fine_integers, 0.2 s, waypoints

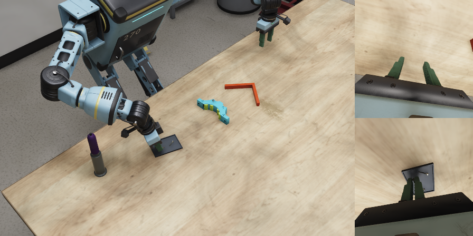R 556 -303 27, 11 27 -96, -92 39 0, 6. L 473 435 102, 0 0 -100, 4 -100 0, 50. Base. Camera 1423 -960 1251, -54 47 -70, 68 73 -4
55565,-30302,2718,-15981,24018,2381,609,47257,43466,10211,-31406,-585,-3,5032,0,0,0

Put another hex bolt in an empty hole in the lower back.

55759,-30064,3926,-15876,24085,2378,9,47258,43469,10210,-31424,-582,-23,5032,0,-32,-1
